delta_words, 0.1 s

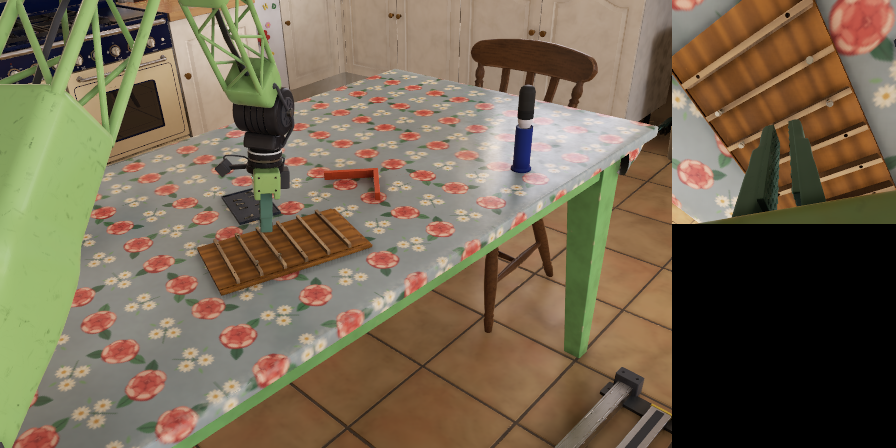R -182 587 1009, -11 99 -11, -18 9 98, 12. Base. Camera 633, -4 50 87, 100 7 0

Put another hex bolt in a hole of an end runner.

R left 17 away 23 tipaway 3 ccw 2 tipright 9 B500500500
